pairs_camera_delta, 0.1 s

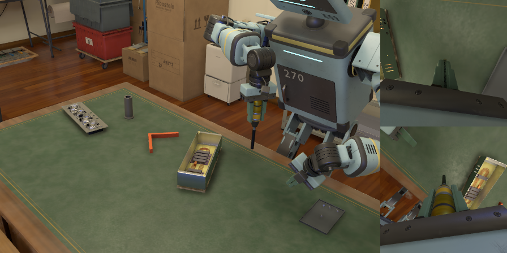R 224 -31 1416, -1 89 45, -95 13 -28, 32. L 348 193 1426, -33 49 81, 62 76 -20, 2. Base. Camera 918, 2 -88 -48

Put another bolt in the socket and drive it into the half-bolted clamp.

R: position x=+1 y=+2 z=+0 rotation rx=-0.1 ry=+0.0 rz=+0.0 grip=-32 | L: position x=-28 y=-19 z=+13 rotation rx=+14.3 ry=-9.9 rz=-8.8 grip=-2 | base forward=+0 left=+0 turn_left=+0.0
